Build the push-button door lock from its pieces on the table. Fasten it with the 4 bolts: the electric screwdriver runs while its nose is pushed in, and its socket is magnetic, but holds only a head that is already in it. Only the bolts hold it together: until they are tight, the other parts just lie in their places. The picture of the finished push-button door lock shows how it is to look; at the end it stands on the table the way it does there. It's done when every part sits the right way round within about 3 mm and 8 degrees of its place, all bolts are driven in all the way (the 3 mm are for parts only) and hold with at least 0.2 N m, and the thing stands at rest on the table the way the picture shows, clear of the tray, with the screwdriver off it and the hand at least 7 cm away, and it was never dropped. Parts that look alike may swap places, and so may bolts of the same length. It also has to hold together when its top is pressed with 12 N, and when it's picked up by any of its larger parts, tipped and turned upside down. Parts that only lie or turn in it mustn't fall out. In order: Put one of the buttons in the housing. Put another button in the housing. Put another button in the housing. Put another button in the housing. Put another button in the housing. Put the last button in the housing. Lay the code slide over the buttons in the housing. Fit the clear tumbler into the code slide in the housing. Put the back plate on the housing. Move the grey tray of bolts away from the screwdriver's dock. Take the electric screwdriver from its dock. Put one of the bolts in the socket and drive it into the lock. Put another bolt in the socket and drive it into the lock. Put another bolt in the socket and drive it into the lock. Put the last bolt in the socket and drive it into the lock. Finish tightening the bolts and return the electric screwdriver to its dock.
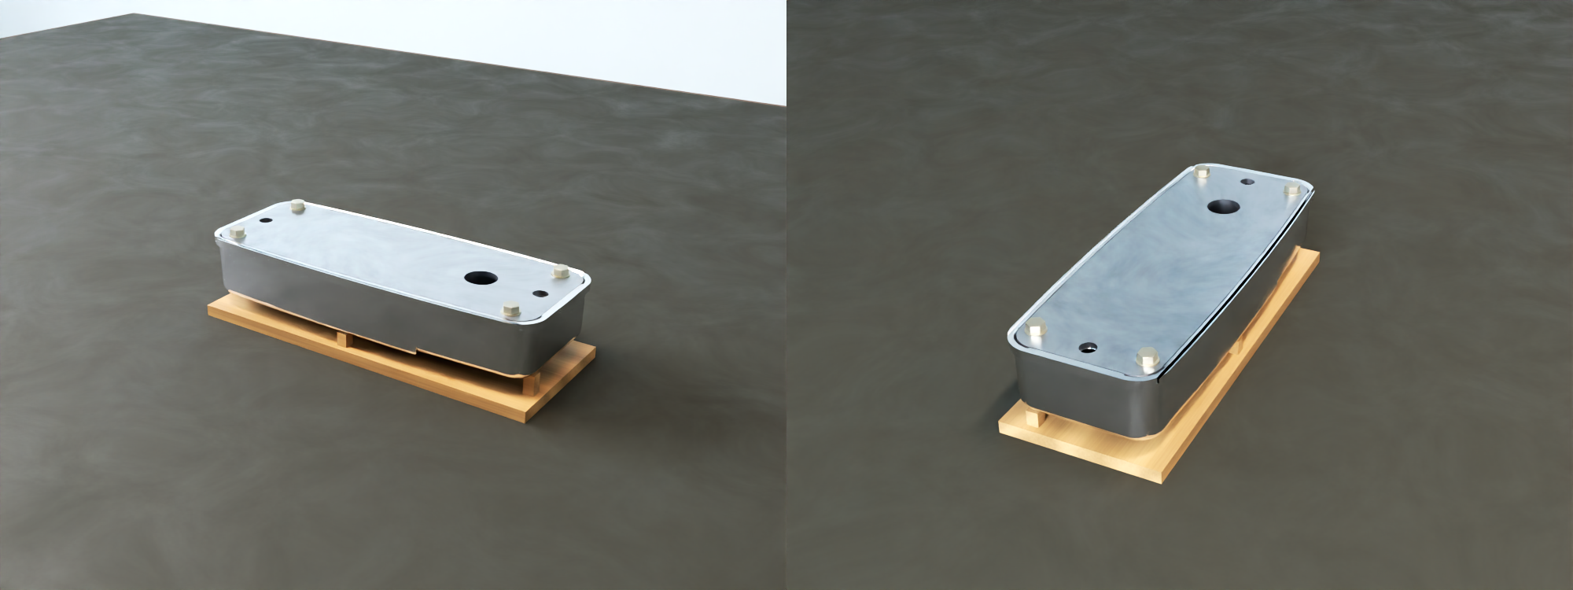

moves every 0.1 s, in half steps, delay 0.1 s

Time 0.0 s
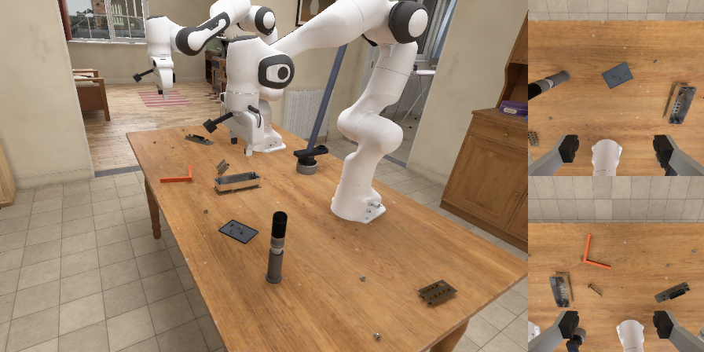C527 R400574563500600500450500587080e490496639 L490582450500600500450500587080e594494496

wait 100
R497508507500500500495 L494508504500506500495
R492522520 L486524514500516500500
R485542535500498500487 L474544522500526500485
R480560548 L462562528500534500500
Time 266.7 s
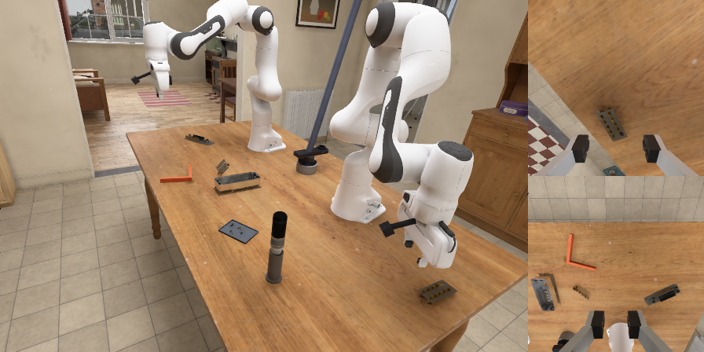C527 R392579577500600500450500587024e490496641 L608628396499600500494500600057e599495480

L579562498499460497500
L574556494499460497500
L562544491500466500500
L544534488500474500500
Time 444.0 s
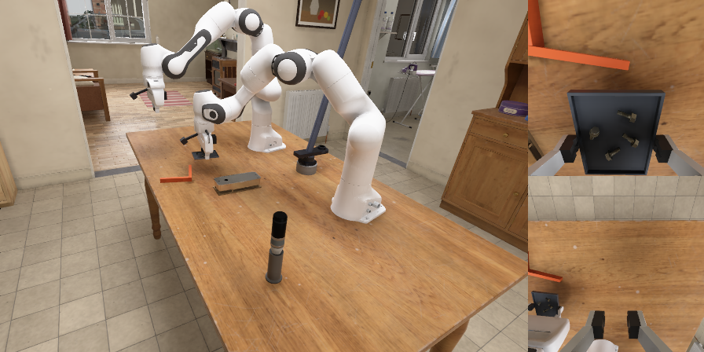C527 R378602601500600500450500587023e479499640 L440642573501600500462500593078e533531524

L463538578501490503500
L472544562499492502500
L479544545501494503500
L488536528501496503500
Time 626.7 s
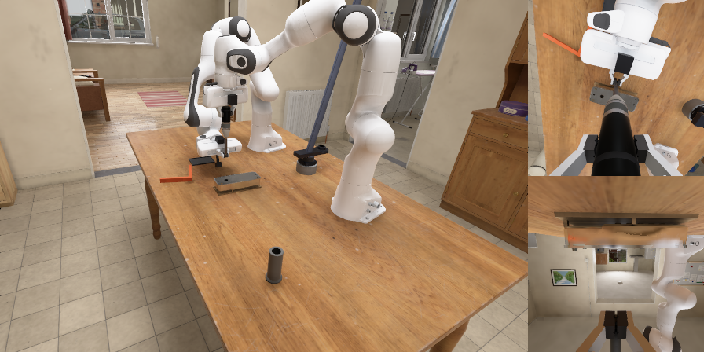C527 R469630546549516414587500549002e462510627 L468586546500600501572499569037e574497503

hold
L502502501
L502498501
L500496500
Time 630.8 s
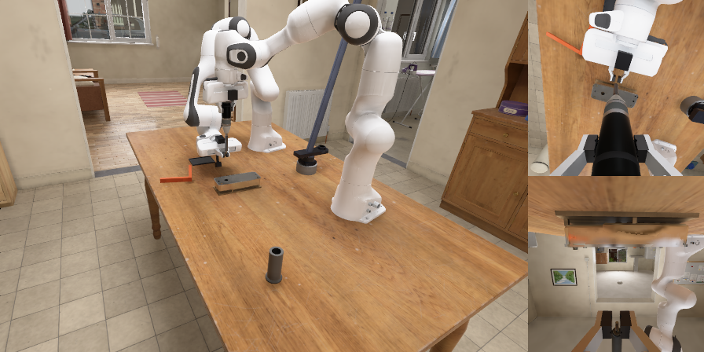C527 R468630546549515414587500549008e463510627 L468581546501600499573500569037e575497503

hold
hold
hold
hold
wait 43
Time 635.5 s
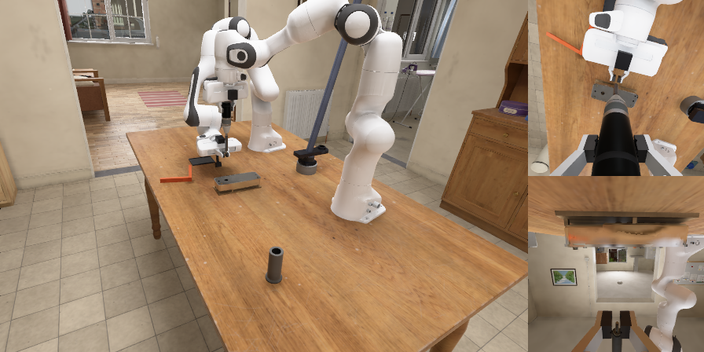C527 R468630546549515414587500549008e463510627 L468581546501600499573500569037e575497503

hold
hold
hold
hold
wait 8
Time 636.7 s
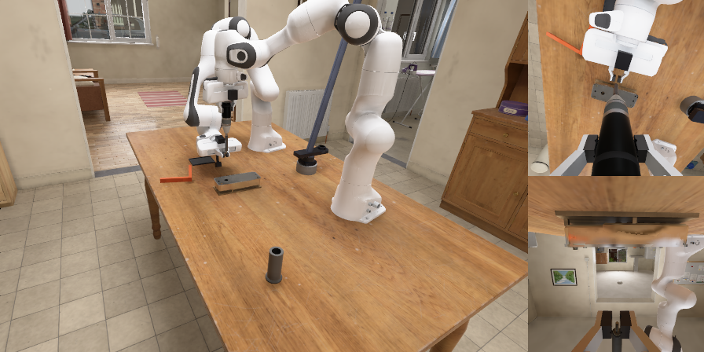C527 R468630546549515414587500549008e463510627 L468581546501600499573500569037e575497503

hold
hold
hold
hold
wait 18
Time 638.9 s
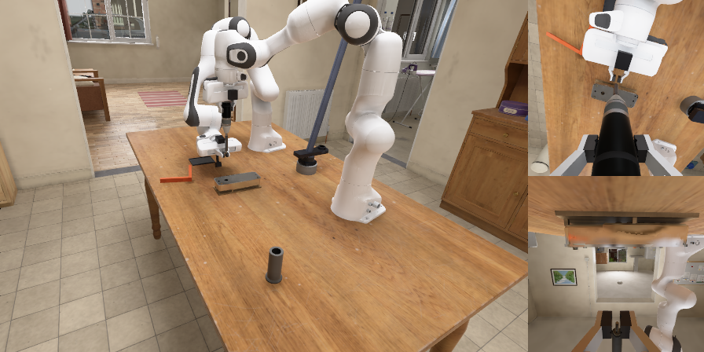C527 R468630546549515414587500549008e463510627 L468581546501600499573500569037e575497503

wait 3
R499500502 L502496501
R493502512501500503500 L509488499500504500500
R483506525502500505504 L520480498500510500500
R465508537504498510500 L540482497500518500500
R450506546508496516507 L560494497500526500500
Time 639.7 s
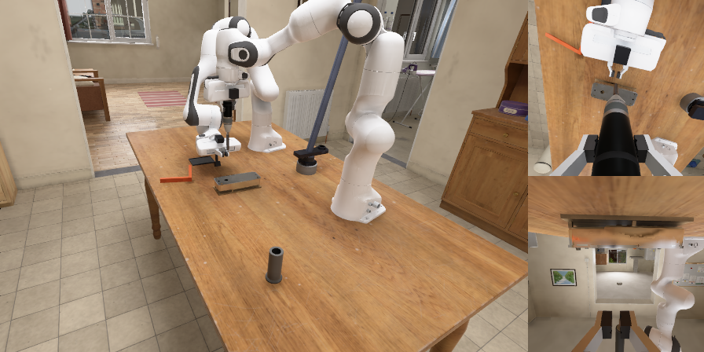C527 R467630549548517414587501549008e463510629 L471580546501600499575499566037e578496503

R433500557513496527500 L577512497500536500500
R424494564516492535504 L583530498500544500500
R417490563517490542500 L580546496500550500500
R413486559520488545500 L569552496500554500500
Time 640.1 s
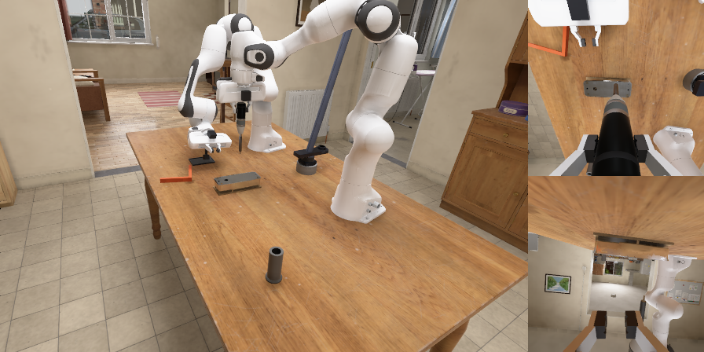C527 R453631560547532418584513553019e467505634 L486582545501600500590500544037e592494504

R412484554522484546500 L552554496500552500500
R410482549526480548504 L536550498500546500500
R406482548528476548500 L520542498501534498500
R402480548529474551500 L509530499500520500500
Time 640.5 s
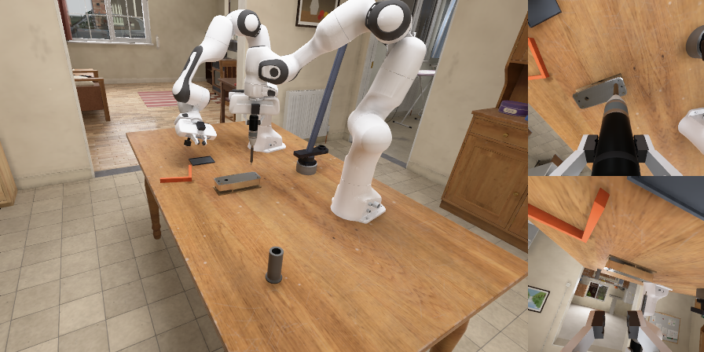C527 R435628572541559430570530565023e476500638 L497594544500600499600500507037e598494503

R401480550532470552500 L504514500500508500500
R406478548537466552500 L502502501
R411480547540462549500
R415482547542458546504
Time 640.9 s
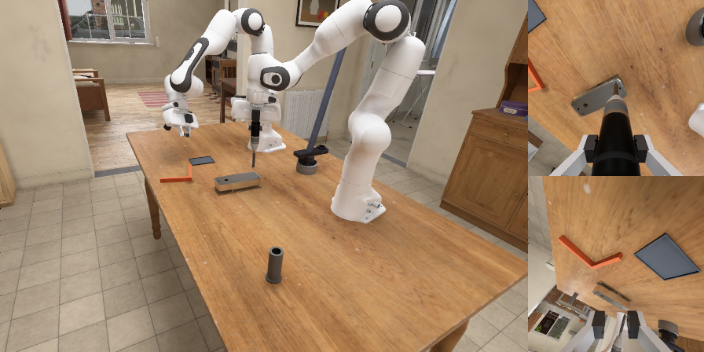C527 R415623583527585454540533585023e480499640 L499598544500600500600500498037e597494503

R424486542541458541500
R434488538539460536500 L500498500500502500500
R449492529533466529500
R461494521526476522497
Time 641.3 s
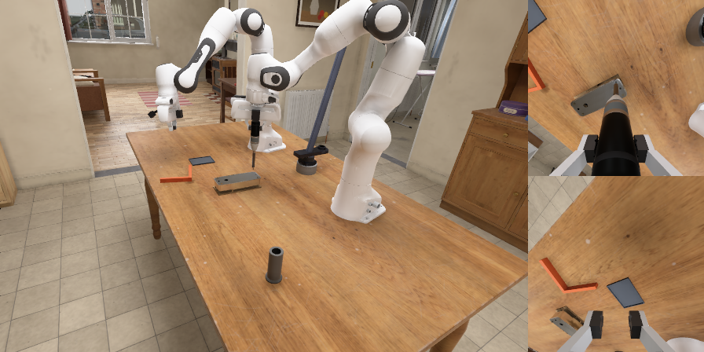C527 R398620593509599487504513599027e479499639 L499598544500600500600500497037e597494503

R480498511514486512500
hold
hold
hold
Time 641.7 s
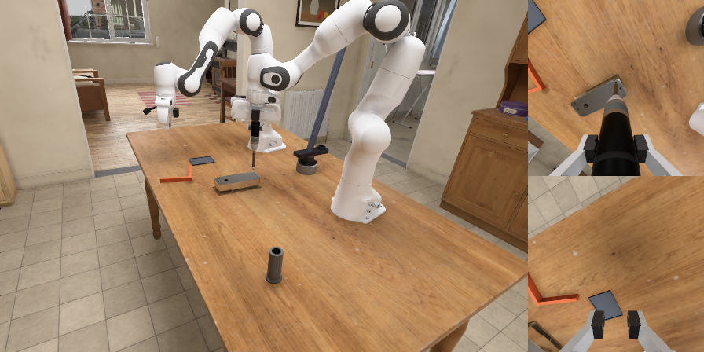C527 R393619596500600500491500600024e478499639 L499598544500600500600500497037e597494503

hold
hold
hold
hold
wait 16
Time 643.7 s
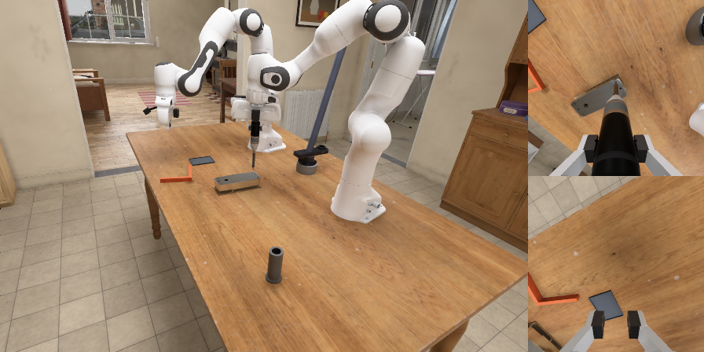C527 R393619595499600499491501600024e479499639 L499598544500600500600500497037e597494503

hold
hold
hold
hold
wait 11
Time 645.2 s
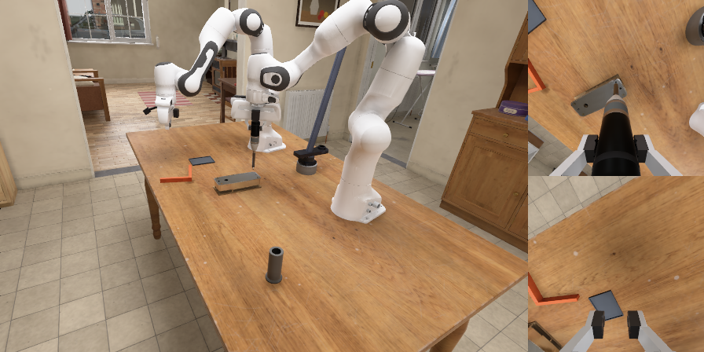C527 R393619595499600499491501600024e479499639 L499598544500600500600500497037e597494503

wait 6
L500500500
L501510498
L501516498
L501514498
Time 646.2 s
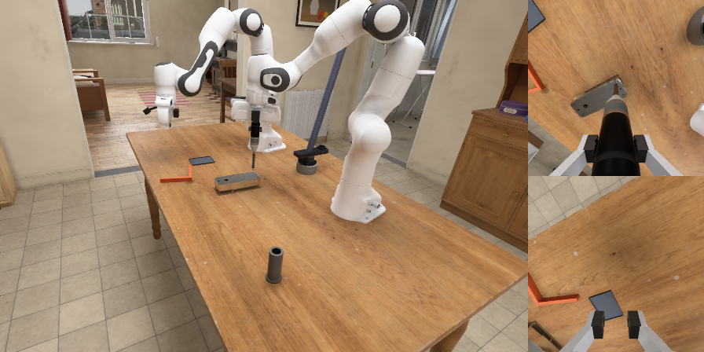C527 R393619595499600499491501600024e479499639 L499600544500600500600500497037e597494503

L500510500
L500508500
L500506500
L500506500
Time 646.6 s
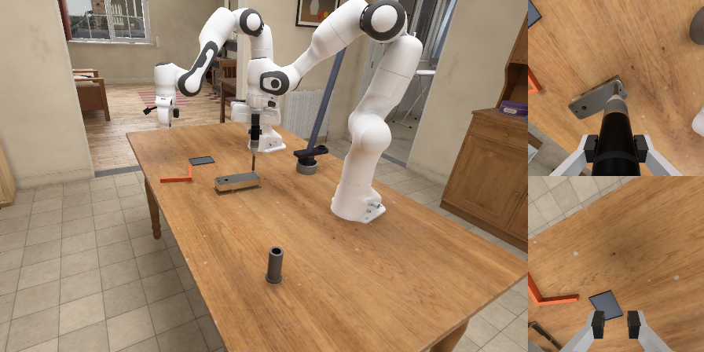C527 R393619595499600499491500600024e479499639 L499602544500600500600500497037e595494504

hold
L500502500
L500498500500500500500
hold
hold
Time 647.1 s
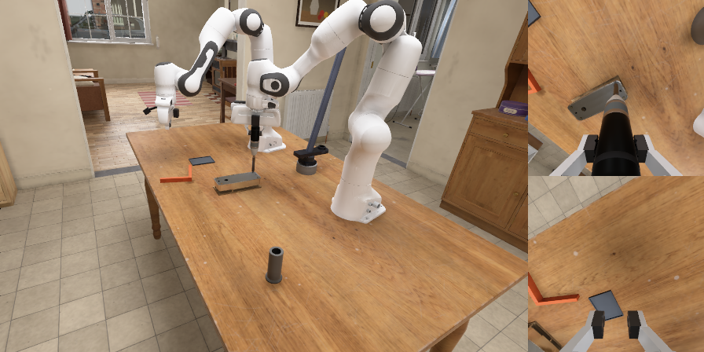C527 R393619595499600499491501600024e479499639 L499604544500600500600500497037e594494504

hold
L500500500
L500504500
L500510500
L500512500
L500512500
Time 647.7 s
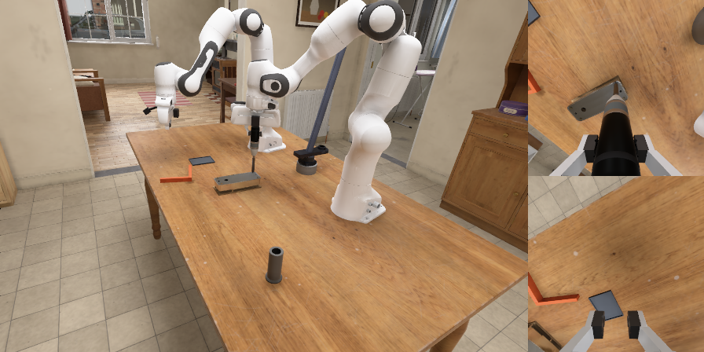C527 R393619595499600499491501600024e479499639 L499604544500600500600500497037e593494504

L500510500
L503512499
L503512499
hold
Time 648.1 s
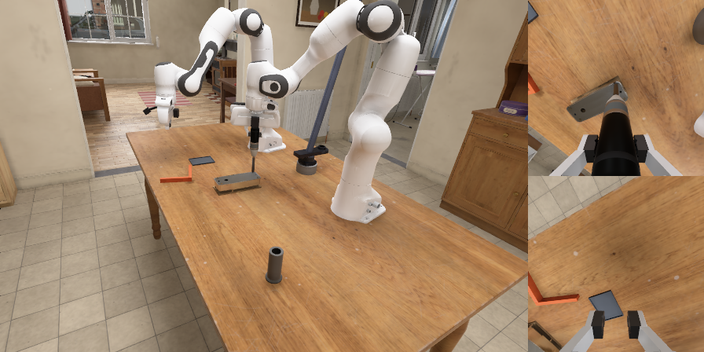C527 R393619595499600499491501600024e479499639 L498605544500600500600500497037e592494504

L503512499
L503512499
L503514499
hold
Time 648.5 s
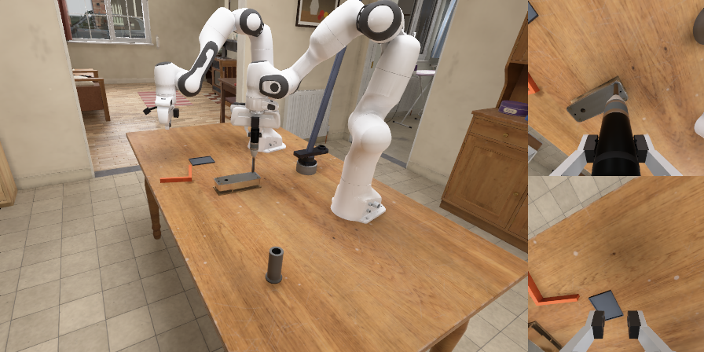C527 R393619595499600499491501600024e479499639 L499605544500600500600500497037e592494504

hold
hold
hold
L503514499
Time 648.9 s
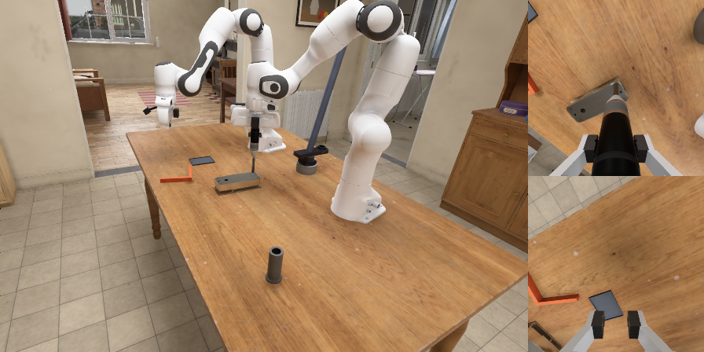C527 R393619595499600499491501600024e479499639 L499606544500600500600500497037e592494504

hold
hold
hold
L503514499
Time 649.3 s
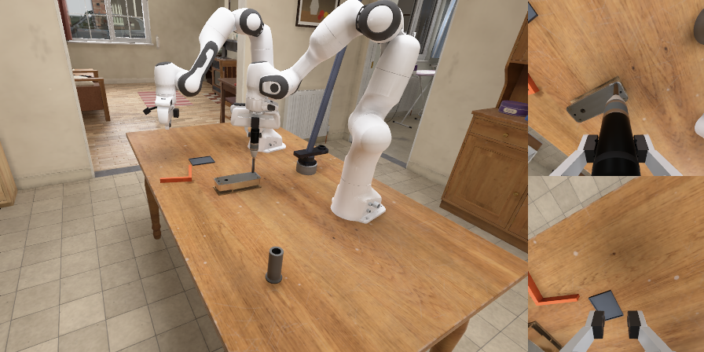C527 R393619595499600499491501600024e479499639 L499606544500600500600500497037e592494504

hold
hold
hold
L503514499
